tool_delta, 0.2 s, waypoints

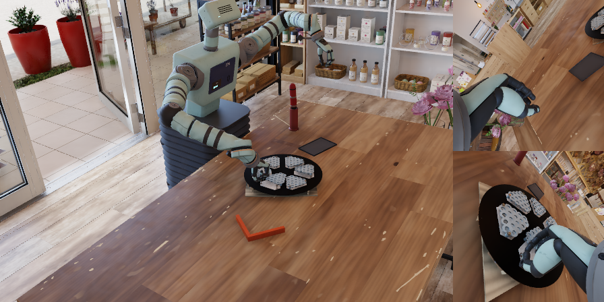R 67 967 1507, -2 100 -2, 82 3 57, 0, tips 15 32 90, 16 45 93, 6 37 54. L 409 712 2079, 0 100 0, -68 0 73, 10, tips 13 -27 105, 18 -51 105, 3 -50 105. Base. Camera 1007, -3 48 88, 100 7 0

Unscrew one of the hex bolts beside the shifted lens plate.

R500500501500500493500t501503499i501494496 L500500500500500500499t500500500i500500500m500500500 B500500500
